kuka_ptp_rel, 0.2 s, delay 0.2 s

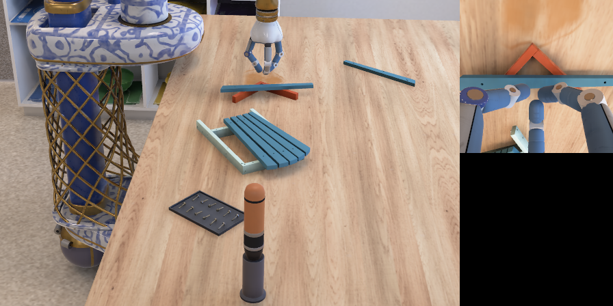R joints 39 34 16 117 -18 32 11, 427 -179 75, -1 -1 -100, 93 -36 0, 10, tips 0 -17 142, 9 5 140, -10 6 140. Torso joints 525. Base. Camera 483 -2168 903, -7 87 -48, 100 8 0

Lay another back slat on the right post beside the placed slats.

PTP_REL {A1 -0.73, A2 1.86, A3 -0.95, A4 -0.35, A5 -0.59, A6 -1.58, A7 0.47}
GRIP(42.0)
